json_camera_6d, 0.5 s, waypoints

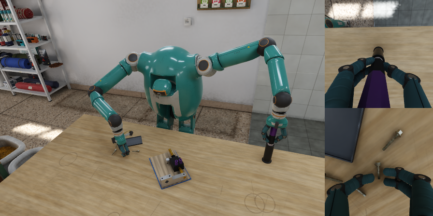R -232 271 1301, 11 86 50, 55 37 -75, 17, tips 0 -17 129, 12 16 131, -12 17 130. L 553 159 1092, 9 83 55, 89 18 -41, 17, tips 0 16 145, 12 -17 147, -12 -19 146. Base. Camera 906, -9 -84 -53
{"right": {"position": [-0.232, 0.271, 1.301], "rotation": [0.831, -0.353, 0.430, 0.546, 0.369, -0.752], "gripper": 0.017, "thumb": [0.000, -0.017, 0.129], "index": [0.012, 0.016, 0.131], "middle": [-0.012, 0.017, 0.130]}, "left": {"position": [0.553, 0.159, 1.092], "rotation": [0.440, -0.524, 0.729, 0.894, 0.179, -0.411], "gripper": 0.017, "thumb": [0.000, 0.016, 0.145], "index": [0.012, -0.017, 0.147], "middle": [-0.012, -0.019, 0.146]}, "base": [0.000, 0.000, 0.000]}

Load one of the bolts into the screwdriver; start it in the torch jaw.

{"right": {"position": [-0.232, 0.281, 1.307], "rotation": [0.827, -0.355, 0.435, 0.551, 0.366, -0.750], "gripper": 0.017, "thumb": [0.000, -0.017, 0.129], "index": [0.012, 0.017, 0.131], "middle": [-0.012, 0.017, 0.130]}, "left": {"position": [0.553, 0.158, 1.092], "rotation": [0.441, -0.524, 0.729, 0.894, 0.179, -0.412], "gripper": 0.002, "thumb": [0.000, -0.013, 0.128], "index": [0.012, 0.010, 0.135], "middle": [-0.012, 0.006, 0.135]}, "base": [0.000, 0.000, 0.000]}
